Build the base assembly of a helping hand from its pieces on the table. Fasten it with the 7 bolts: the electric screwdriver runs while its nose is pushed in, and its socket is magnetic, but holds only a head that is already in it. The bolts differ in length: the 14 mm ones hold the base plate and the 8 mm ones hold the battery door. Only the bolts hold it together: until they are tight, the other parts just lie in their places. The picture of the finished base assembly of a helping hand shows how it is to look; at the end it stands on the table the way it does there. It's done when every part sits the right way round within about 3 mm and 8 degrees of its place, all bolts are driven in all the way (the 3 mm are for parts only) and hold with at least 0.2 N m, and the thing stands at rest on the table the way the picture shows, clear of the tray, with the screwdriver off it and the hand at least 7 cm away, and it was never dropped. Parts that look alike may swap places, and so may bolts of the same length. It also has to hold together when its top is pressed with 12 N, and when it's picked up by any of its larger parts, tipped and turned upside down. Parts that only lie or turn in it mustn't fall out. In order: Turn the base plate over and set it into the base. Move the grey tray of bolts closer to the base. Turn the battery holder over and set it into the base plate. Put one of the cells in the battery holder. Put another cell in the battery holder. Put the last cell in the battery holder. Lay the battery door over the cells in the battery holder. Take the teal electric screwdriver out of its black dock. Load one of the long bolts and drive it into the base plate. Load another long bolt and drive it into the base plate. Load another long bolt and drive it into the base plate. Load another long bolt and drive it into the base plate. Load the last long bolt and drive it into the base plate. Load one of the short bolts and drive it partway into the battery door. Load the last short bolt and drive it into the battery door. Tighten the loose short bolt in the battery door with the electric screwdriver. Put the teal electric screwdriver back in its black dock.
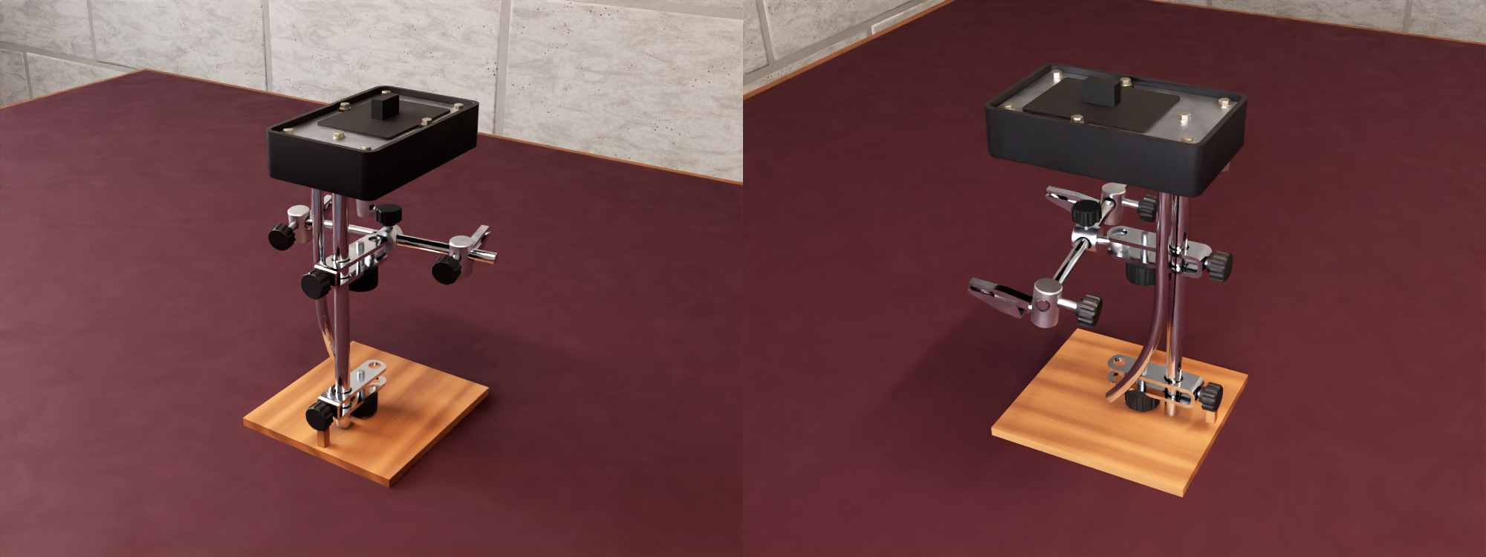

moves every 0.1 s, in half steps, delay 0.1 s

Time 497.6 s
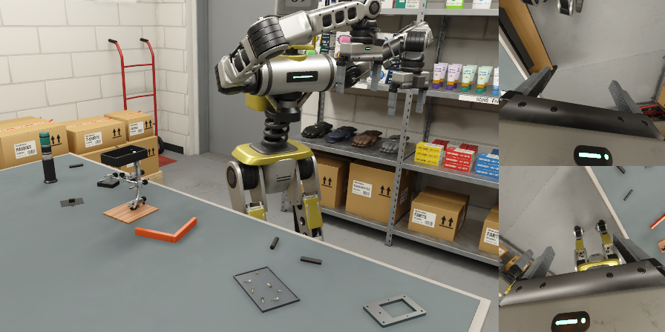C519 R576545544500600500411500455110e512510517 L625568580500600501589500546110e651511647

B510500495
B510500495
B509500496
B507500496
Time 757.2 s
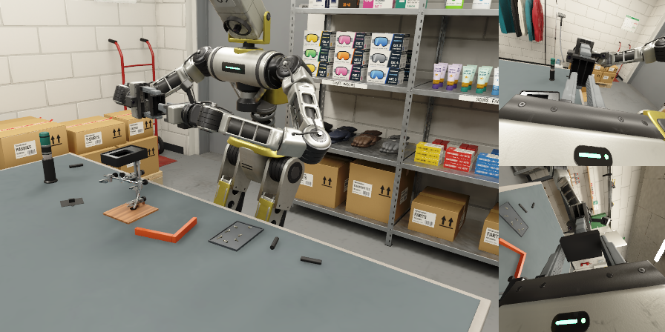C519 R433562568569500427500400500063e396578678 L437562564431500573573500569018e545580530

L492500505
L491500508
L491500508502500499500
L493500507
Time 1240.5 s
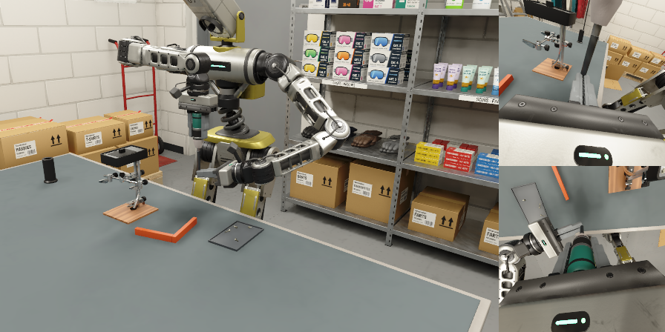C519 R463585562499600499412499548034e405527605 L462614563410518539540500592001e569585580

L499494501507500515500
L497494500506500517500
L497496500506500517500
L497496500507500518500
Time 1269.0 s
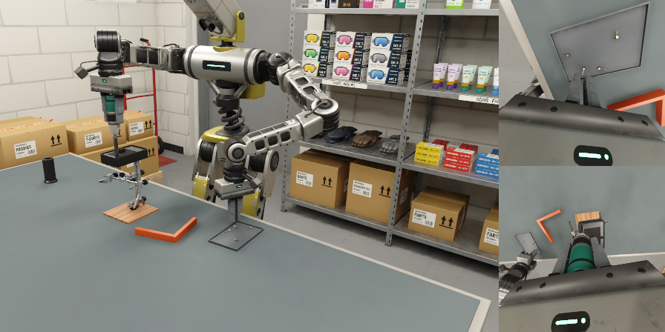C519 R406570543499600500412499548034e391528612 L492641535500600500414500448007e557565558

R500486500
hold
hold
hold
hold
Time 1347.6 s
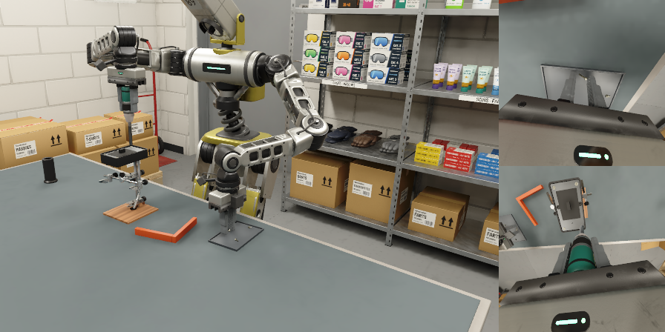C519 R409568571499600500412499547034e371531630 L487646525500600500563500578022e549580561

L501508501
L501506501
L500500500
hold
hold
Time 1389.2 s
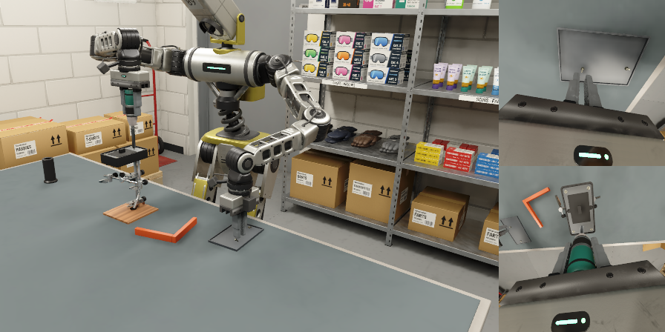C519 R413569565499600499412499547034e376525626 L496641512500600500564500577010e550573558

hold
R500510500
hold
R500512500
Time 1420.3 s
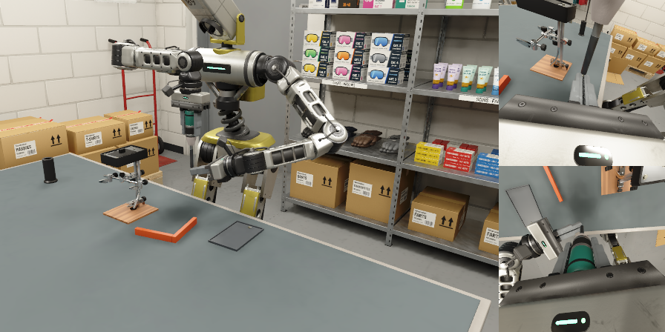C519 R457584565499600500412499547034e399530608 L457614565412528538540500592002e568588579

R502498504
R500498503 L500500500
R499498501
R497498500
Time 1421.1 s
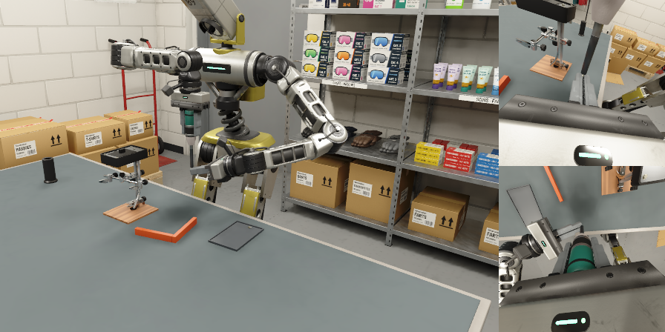C519 R457584565500600500412500547034e399530608 L457614565412528538540500592002e568588579

R501510501
R501514501
R500512500
L500494500501500504500
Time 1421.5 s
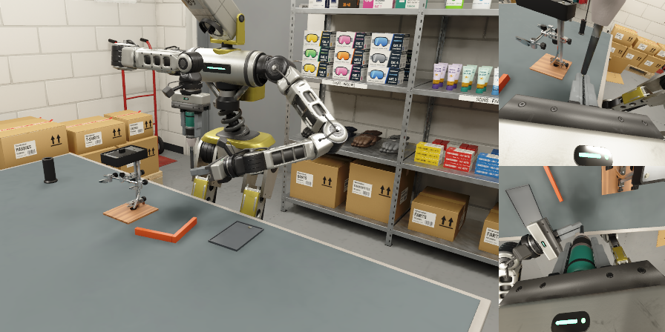C519 R457585565499600500412500547034e399531608 L457615565412529538540500592002e568588579

L499492501506500514500
R499506501 L496494502509500522500
L496496502510500524500
L496494502512500525500
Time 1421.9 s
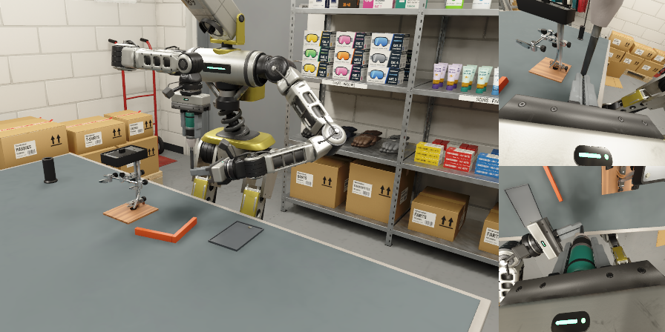C519 R457586565499600500412499547034e399531608 L457614565410521539540500592002e566591582

L496494502510500527500
L499496501509500522500
L499496501506500514500
R500504500
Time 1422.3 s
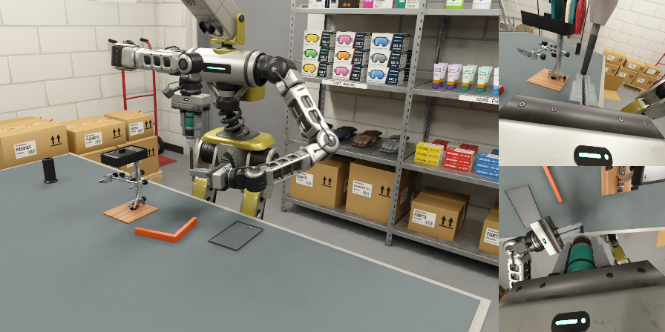C519 R457586565499600500412499547034e399531608 L456614566408503540540500592002e563597587

R500500500
R501496501
R501494501
R499494501
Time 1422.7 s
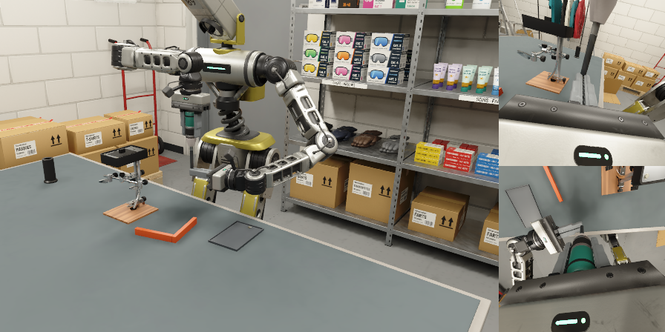C519 R457585565499600500412499547034e399530608 L456614566408500540540500592001e562598587

hold
R500496500
hold
hold
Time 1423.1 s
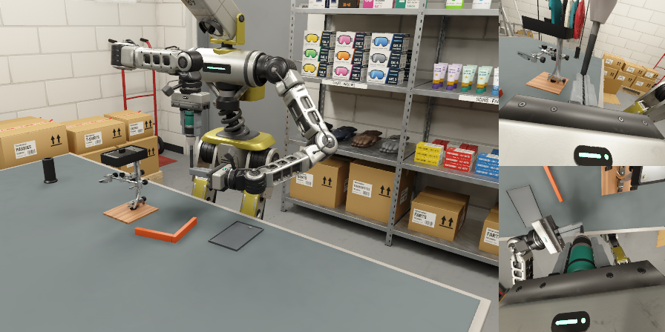C519 R457584565499600499412500547034e399530608 L456613566408500540540500592001e562598587

R500498500
hold
hold
hold
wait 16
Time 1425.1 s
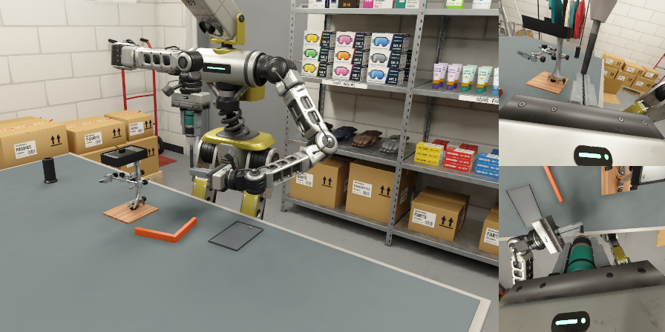C519 R457584565499600500412500547034e399530608 L456614566408500540540500592001e562598587

hold
hold
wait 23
L500502500500500500514
L500502500500500500509
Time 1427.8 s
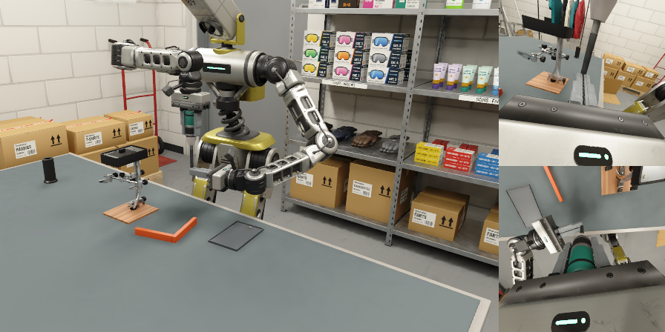C519 R457584565499600500412500547034e399530608 L456614566408500540540500592001e562598587

L500500500
hold
L503500500
L508500497
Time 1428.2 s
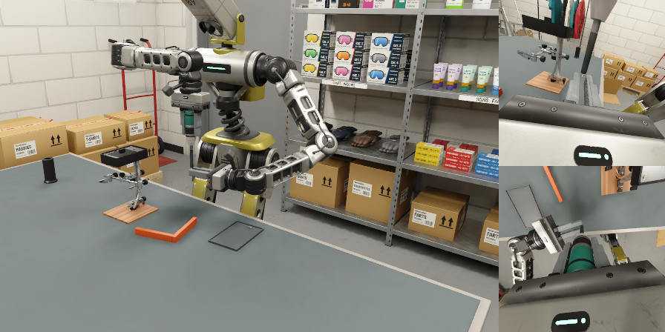C519 R457584565499600500412499547034e399530608 L456614566408500540540500592010e562598587

R500494500 L518500493501500499500
R500488500 L527502487503498494500
R493478499 L535508481505498486500
R481470493 L543512478509498470500
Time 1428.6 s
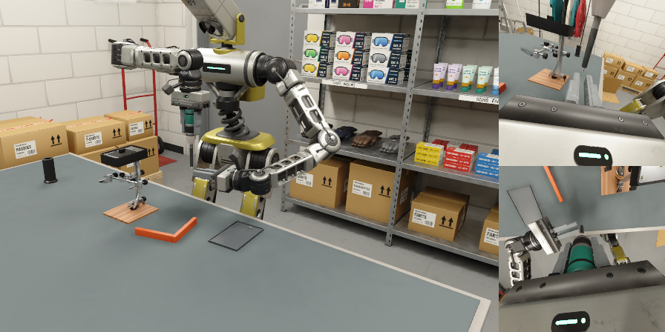C519 R457583565499600500412499547034e399530608 L461614564408502539539498592010e564596587

R464466488 L548518474513496454500
R444462483 L548526471519490440500
R429462479 L547530468521486432500
R419464475 L549530466521480429500
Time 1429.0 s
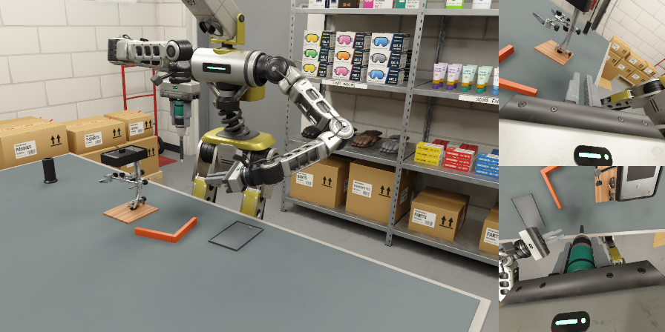C519 R448575562499600500412499547034e396527610 L470619558412531537530474592010e573585582

R416466472 L550530465520474430500
R415466473 L552530466517470430500
R415466473 L553528465513466432500
R417468473 L554528464511462433500
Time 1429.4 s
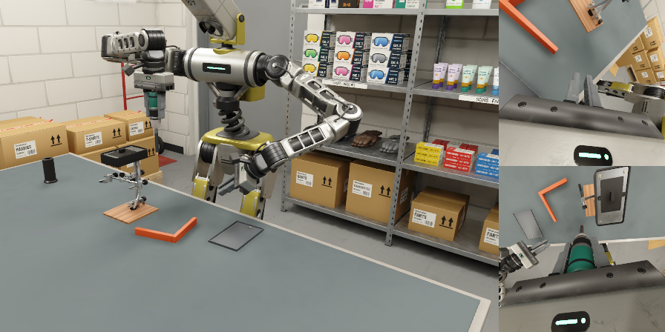C519 R430568557499600500412500547034e389525614 L481625551432568528493456589010e577571574

R425472475 L557528463507458435500
R439482480 L559526462503456436500
R454494487 L557524463497452439500
R473506493 L554524464493452441500
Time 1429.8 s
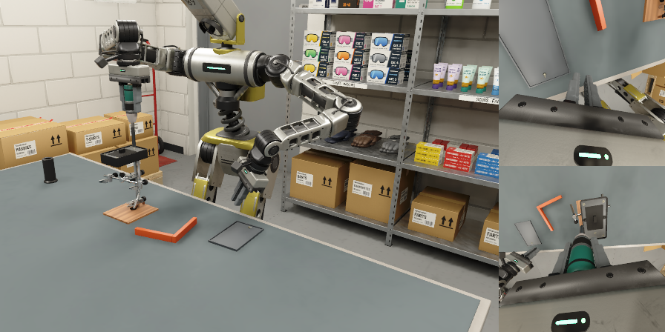C519 R415564552499600500412500547034e387523617 L493631543463592515448467578010e576566570

R487512496 L550524468490454446500
R497512497 L542526474491462458500
R500506500 L531528482492474470500
R501502501 L517530491494486483500
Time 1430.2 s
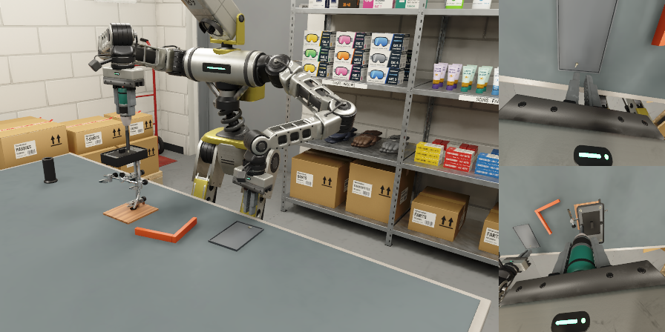C519 R412566551499600500412499547034e386524617 L503636536495600502419495559010e570568567

L508526497497492492500
L503520500
L500510500
L500504500
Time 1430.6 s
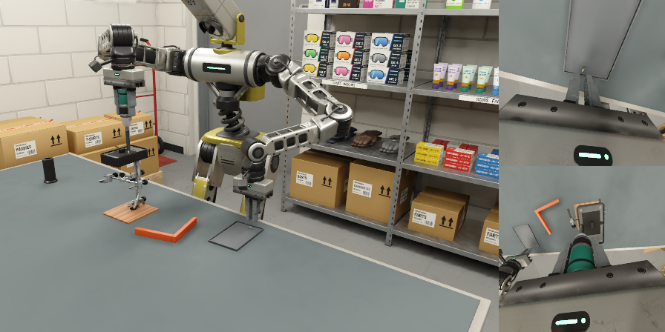C519 R412567551499600500412499547034e386525617 L505641535501600500416501554010e568570566

hold
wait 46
R500500500
R500502500
R499504501
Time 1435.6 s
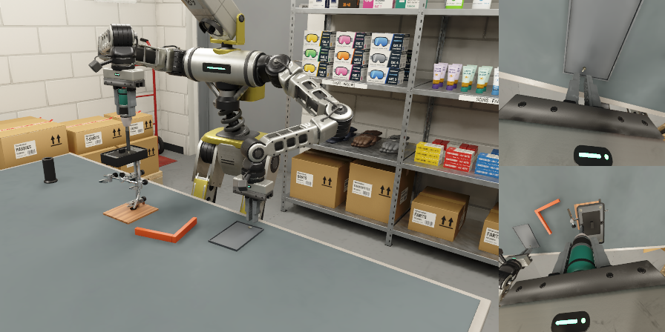C519 R413567551499600500412499547034e386525617 L505641535500600500416500555010e568570566

R499506501
R500508500
R500508500e499498501
R500506500
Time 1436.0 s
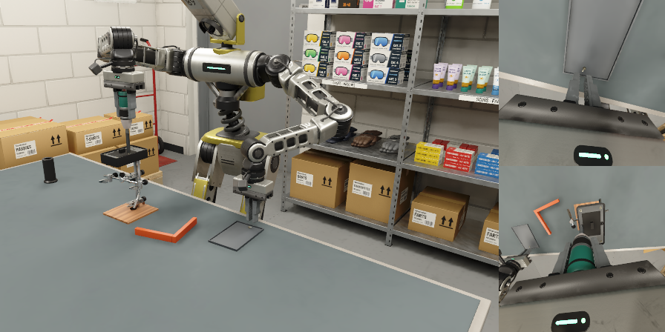C519 R412569551499600500412499547034e385526617 L505641535500600500416500555010e568570566

R500498500
hold
hold
hold
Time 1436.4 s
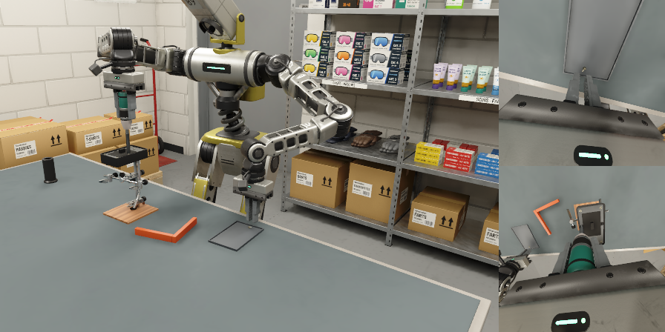C519 R412569551499600500412499547034e385525617 L505641535500600500416500555010e568570566

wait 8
R501500499
hold
R501502501
hold
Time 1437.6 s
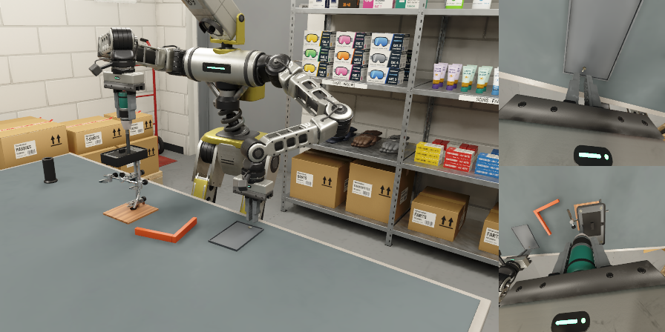C519 R413569551499600500412499547034e386525617 L505641535500600500416500555010e568570566

hold
R499502501
R497500500
hold
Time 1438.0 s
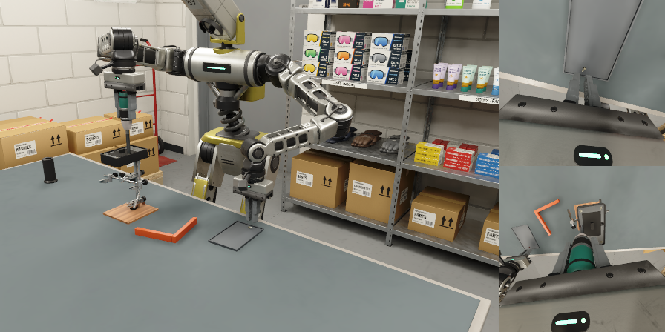C519 R413569551499600499412500547034e385525617 L505641535500600500416500555010e568570566

R499500499
R500500497
R501500499
R503500500
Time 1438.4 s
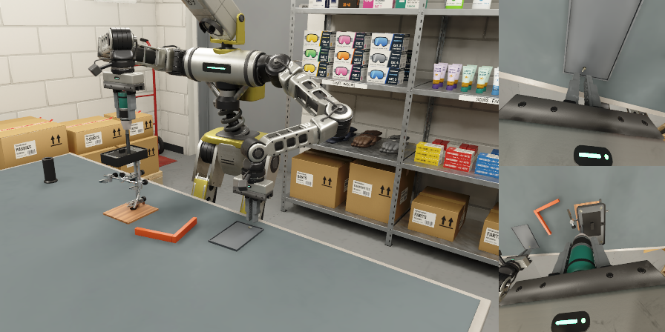C519 R412569551499600500412500548034e385525617 L505641535500600500416500555010e568570566

hold
R501500501
hold
R500500500
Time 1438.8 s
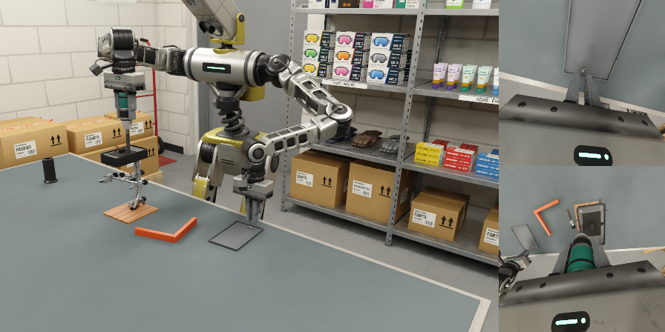C519 R413569551499600499412499547034e386525617 L505641535500600500416500555010e568570566

hold
hold
hold
hold
Re497520497
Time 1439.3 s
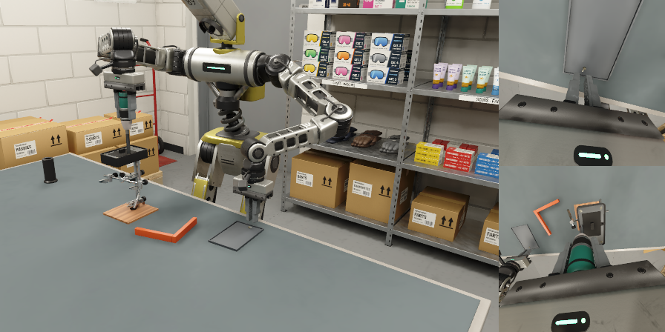C519 R413569551499600500412499547034e385525617 L505641535500600500416500555010e568570566

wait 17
R500500500
R500502500
R500506500
R500508500
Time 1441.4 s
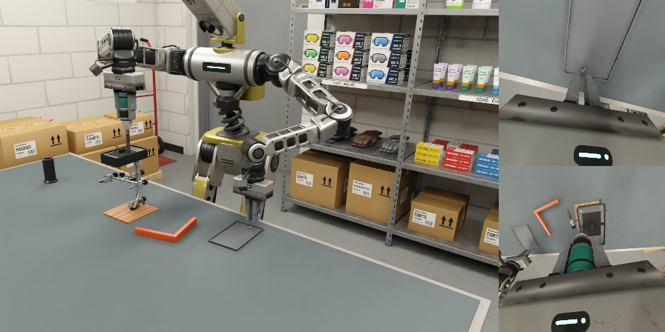C519 R413569551499600500412499547034e385528616 L505641535500600500416500555010e568570566

R500510500
hold
hold
hold
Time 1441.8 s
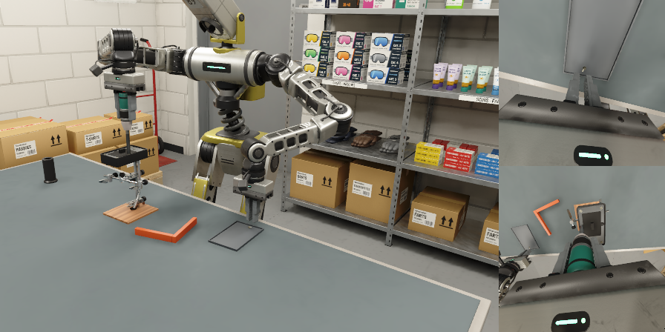C519 R413569551499600499412499547034e385528616 L505641535500600500416500555010e568570566

hold
hold
hold
hold
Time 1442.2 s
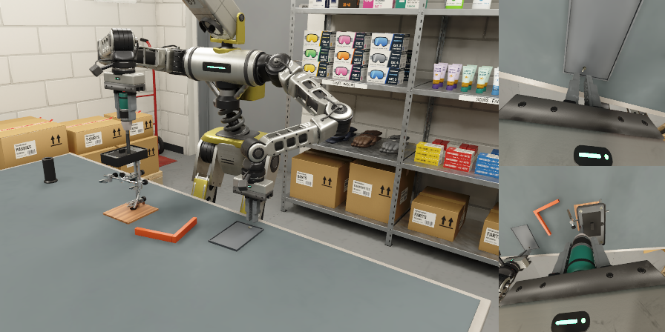C519 R413569551499600499412499547034e385528616 L505641535500600500416500555010e568570566

hold
hold
hold
hold
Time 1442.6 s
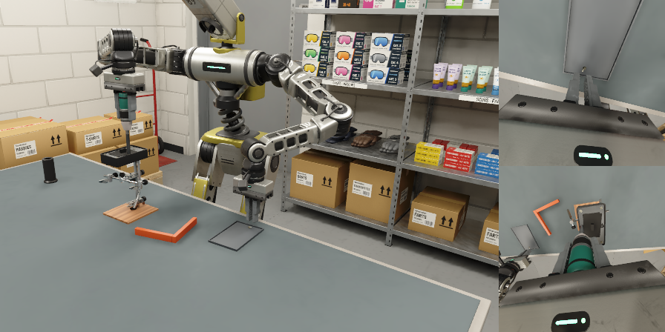C519 R413570551499600499412499547034e385528616 L505641535500600500416500555010e568570566

hold
hold
hold
hold
